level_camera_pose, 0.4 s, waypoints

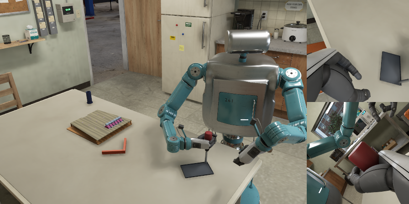R 297 756 1160, 76 -2 64, 64 6 -76, 0, tips 34 65 102, 21 40 66, 6 39 65. L 354 721 938, -10 68 73, 66 -50 56, 14, tips 15 -26 124, 15 -68 125, 7 -44 74. Base. Camera 899, -1 43 90, 100 3 0
R574689540576498564564506424000t500500500i500500500m500500500 L589680485490568573566450556014t500500500i500500500m500500500 B500500500

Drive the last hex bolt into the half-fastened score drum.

R575689541t500501500i501509492m500508492
